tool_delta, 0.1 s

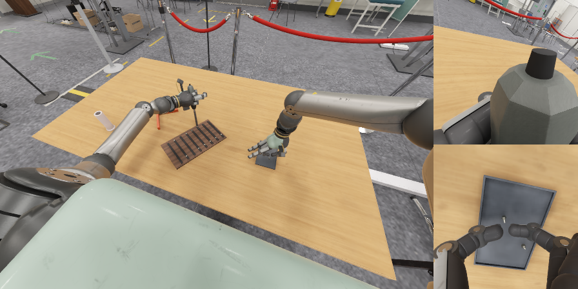R 259 618 363, -5 99 -12, -100 -5 5, 6, tips 0 -12 129, 23 103 129, 0 11 130, -23 98 133. L -69 484 665, 78 16 60, 62 -33 -72, 0, tips 0 4 140, 23 33 49, 0 18 74, -23 33 49. Base. Head 20 55. Camera 640, 0 82 57, 100 0 0

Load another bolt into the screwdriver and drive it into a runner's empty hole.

R500500504501500496501t500500500i500499500m500499500r500505495 L500500500500499500500t500493498i494455472m505471447r506453471 B500500500
